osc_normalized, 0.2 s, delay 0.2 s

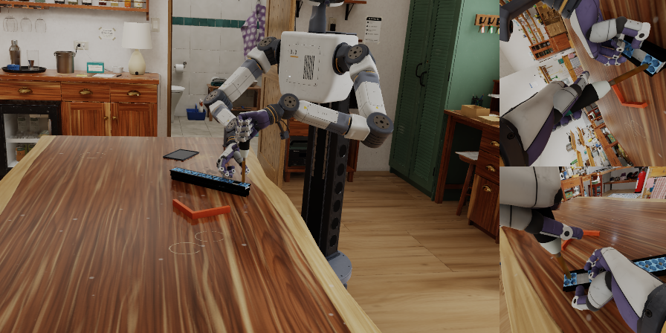R 612 121 55, 12 70 -71, 98 -18 -1, 21, tips 17 22 106, 17 72 107, 6 43 74, -10 40 66, -21 39 60. L 668 172 196, 85 34 -41, -32 94 11, 0, tips 66 -96 78, 21 -32 80, 6 -27 64, -11 -25 55, -27 -28 48. Base. Camera 1831 1252 574, -72 -64 -28, -67 74 5

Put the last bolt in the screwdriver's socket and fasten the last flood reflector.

[0.000, 0.000, 0.000, 0.000, 0.000, 0.000, 0.55, 0.000, 0.000, 0.000, 0.000, 0.000, 0.000, 0.000, 0.000, 0.000, 0.000, 0.000, 0.000, 0.000, 0.000, 0.000, -0.008, 0.010, -0.008, 0.000, 0.000, 0.000, 1.00, 0.000, 0.000, 0.000, 0.000, 0.000, 0.000, 0.000, 0.000, 0.000, 0.000, 0.000, 0.000, 0.000, 0.000, 0.000, 0.000, 0.000, 0.000]
